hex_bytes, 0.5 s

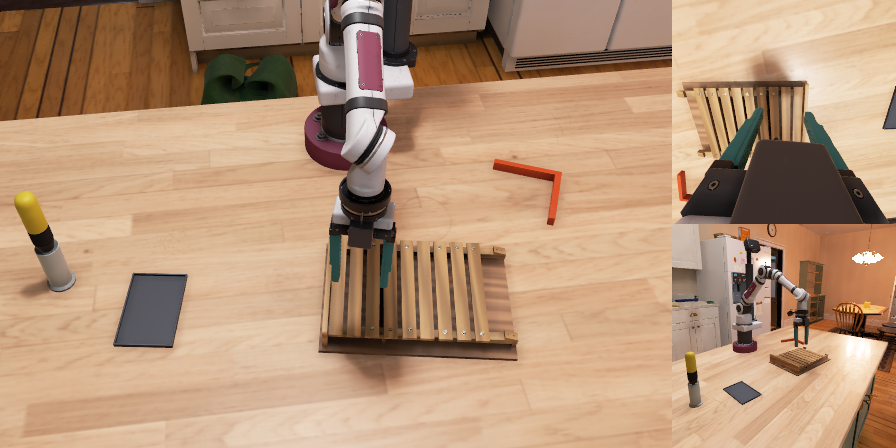R 36 840 668, -2 100 -7, -99 -1 15, 60. Camera 995, 0 74 68, 100 0 0

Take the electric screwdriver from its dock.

7C8D816A57AE8D89833EE
